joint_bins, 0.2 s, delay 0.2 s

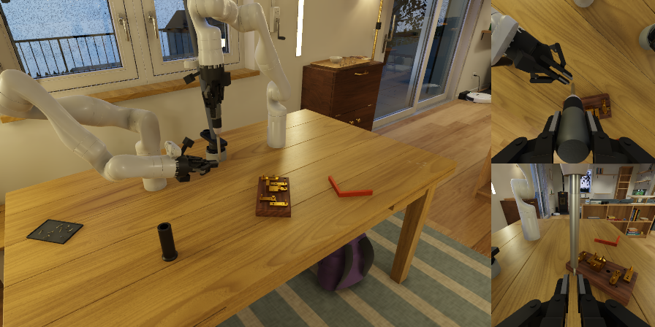R joints -66 62 -51 130 -33 44 143, 333 -198 178, -1 96 -27, 100 1 0, 10. L joints 67 37 16 44 -9 100 85, 333 -162 368, 1 0 -100, -63 78 0, 31. Camera 1186 -616 687, -73 49 -48, 57 82 -3

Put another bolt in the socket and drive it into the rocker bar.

115 111 133 128 137 137 122 30 120 113 127 162 132 109 141 0
